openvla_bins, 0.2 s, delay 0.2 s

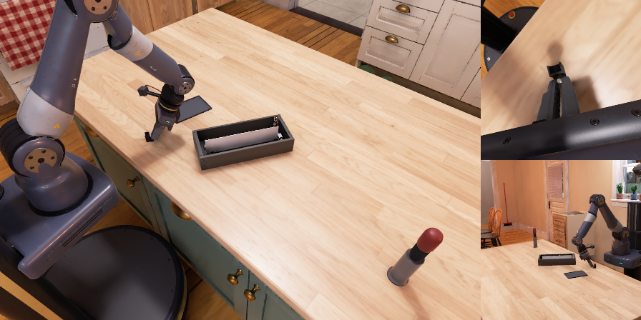R -283 -84 1064, -48 67 57, -22 -72 66, 6. Base. Camera 748, 0 -68 -74

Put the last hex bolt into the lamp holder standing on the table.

128 128 127 128 128 128 14 128 128 128
